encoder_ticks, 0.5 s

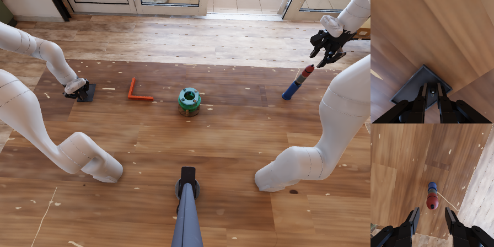R joints -1 26 32 84 -14 74 -41, 501 -502 267, 0 0 -100, 97 26 0, 50. L joints -52 43 -31 113 48 31 119, 431 564 30, 7 8 -99, -75 66 0, 17. Camera -97 3 806, 45 2 -89, 5 -100 0
2040,2345,2412,3000,1887,2893,1583,50,1458,2539,1701,3334,2590,2398,3398,17

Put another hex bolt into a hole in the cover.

2040,2345,2412,3000,1887,2893,1583,50,1458,2539,1701,3335,2590,2397,3397,0
